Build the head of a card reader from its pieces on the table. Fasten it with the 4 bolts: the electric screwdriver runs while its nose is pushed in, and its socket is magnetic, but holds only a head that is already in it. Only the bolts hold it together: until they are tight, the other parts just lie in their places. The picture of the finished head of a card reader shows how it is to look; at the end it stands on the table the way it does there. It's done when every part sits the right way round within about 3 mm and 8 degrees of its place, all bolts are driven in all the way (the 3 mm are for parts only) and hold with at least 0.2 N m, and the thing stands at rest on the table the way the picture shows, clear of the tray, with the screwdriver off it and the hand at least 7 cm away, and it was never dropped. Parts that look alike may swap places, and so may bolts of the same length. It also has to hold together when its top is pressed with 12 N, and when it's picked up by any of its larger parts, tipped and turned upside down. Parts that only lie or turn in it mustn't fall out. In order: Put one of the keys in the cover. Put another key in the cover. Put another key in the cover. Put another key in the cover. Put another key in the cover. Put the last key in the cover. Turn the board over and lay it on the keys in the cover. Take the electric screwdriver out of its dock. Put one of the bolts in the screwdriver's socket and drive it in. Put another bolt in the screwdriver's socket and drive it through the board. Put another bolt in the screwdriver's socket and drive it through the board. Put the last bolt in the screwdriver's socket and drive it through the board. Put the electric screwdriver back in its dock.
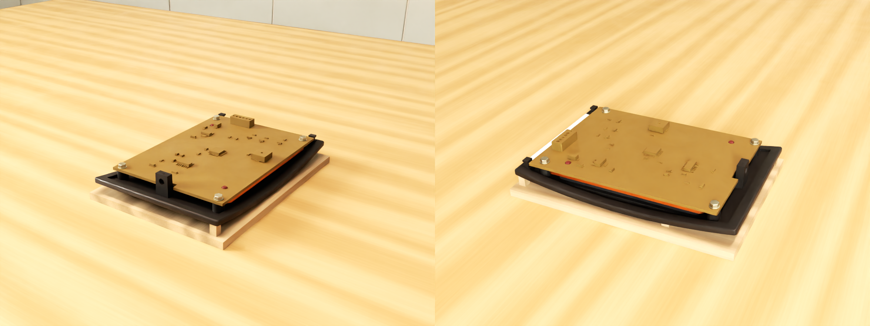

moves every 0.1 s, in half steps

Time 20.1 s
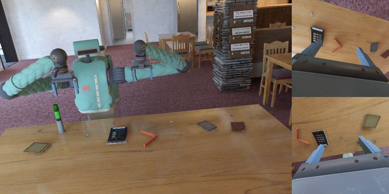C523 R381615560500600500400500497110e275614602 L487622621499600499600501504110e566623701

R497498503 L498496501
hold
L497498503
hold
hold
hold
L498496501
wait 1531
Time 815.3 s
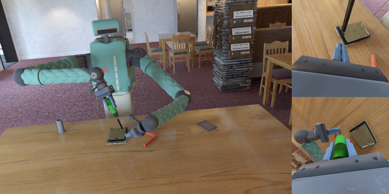C523 R442643562533592479418539542035e302594607 L458685552431559543553501585002e557666639

hold
hold
hold
hold
hold
hold
L498498501
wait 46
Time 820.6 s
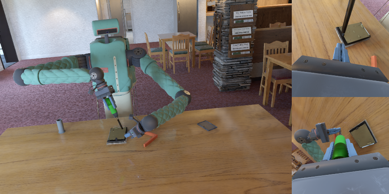C523 R442643562533592479418539542035e302594607 L457685552431559543553501584002e557666639

R499502502
R504512501
R508522500
R510522501
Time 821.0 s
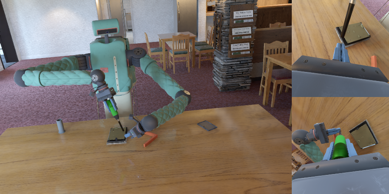C523 R443648562533592479418539542035e303596607 L457685552431559543553501584002e557666639

R508518502
R503510503
R501502502 L499494504
hold
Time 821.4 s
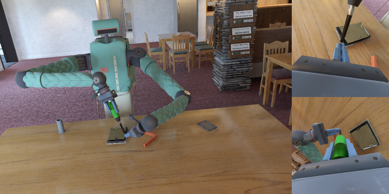C523 R445650561533592479418539542035e304598606 L457685552431559543553501584002e557666639

hold
hold
hold
hold
L498496501
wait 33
R498496501
hold
R499498502
R499498502503510497500
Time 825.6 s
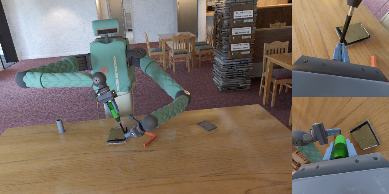C523 R445650561533592479418539542035e305598606 L457685552431559543553501584002e557666639

R499498502511528493500
R499496502515540492500
R497494503515542490500
R495494503515542490500
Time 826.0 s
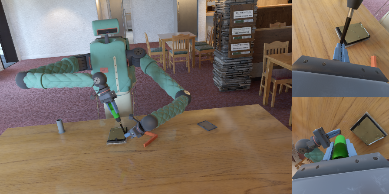C523 R445651561533592479434539564035e305599606 L457685552431559543554501584001e557666639

R494494500515542490500
R494494500515544490500
R496494499515544490500
R500494500515542492500e510504495
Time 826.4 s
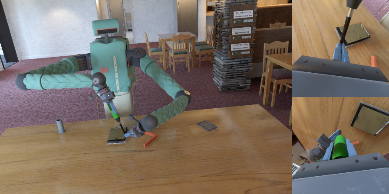C523 R445651561534592480462533586035e304601606 L457685552431559543553501585001e557666639

R501492502512542493500
R499492504513544491500
R496496505514542489500
R495494503515544490500
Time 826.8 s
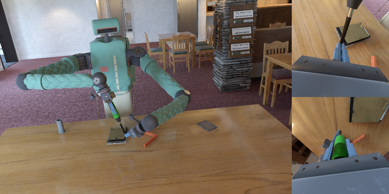C523 R445651561534592479493525597035e305601606 L457685552431559543553501585001e557665639

R497494503515542490500
R497496503515542490500
R497496503513542491500
R497494503515542492500e507506496
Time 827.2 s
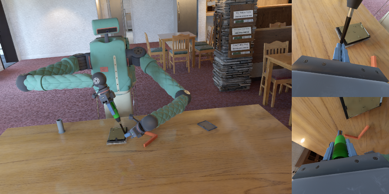C523 R445651561534592479526513596035e305603605 L457685552431559543553501585002e557665639

R498494501515542490500 Le489504488
R497494503511532493500e507508496
R497500503505516497500 Le489516486
Re509496497
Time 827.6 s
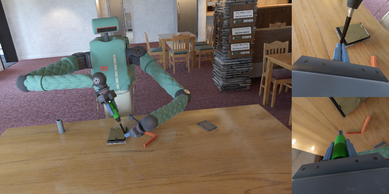C523 R445650561534592479547503588035e305604605 L457684552431559543553501585001e556664639

hold
hold
hold
R497496503
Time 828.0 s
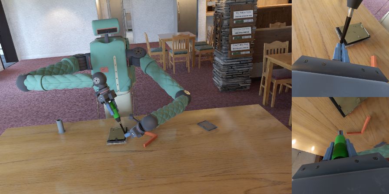C523 R445650561534592479547503588035e305603605 L457685552431559543553501585002e557666639

hold
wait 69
L499498502500500500514
L499498502500500500512
hold
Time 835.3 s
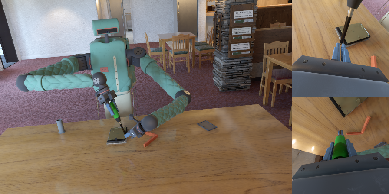C523 R445651561534592479547503588035e305603605 L457685552431559543553501585014e557666639

hold
hold
R497490503 L501494498
R493484508 L502490499
